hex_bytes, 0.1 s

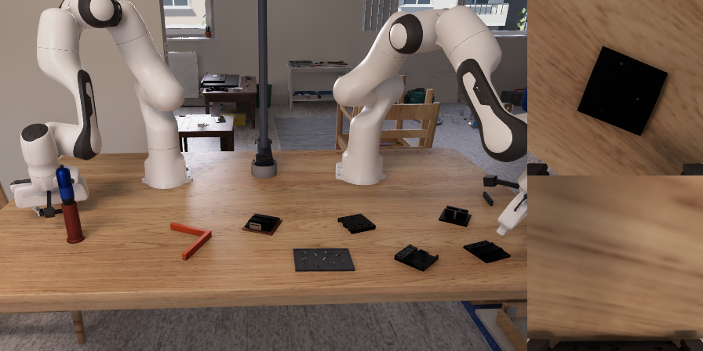R -648 611 1203, -7 97 22, -95 0 -30, 77. L 609 522 946, -23 94 25, 73 0 68, 80. Camera 631, 0 38 92, 100 0 0

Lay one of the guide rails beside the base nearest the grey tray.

8078018108078AB7FB1298017FC800800800801000
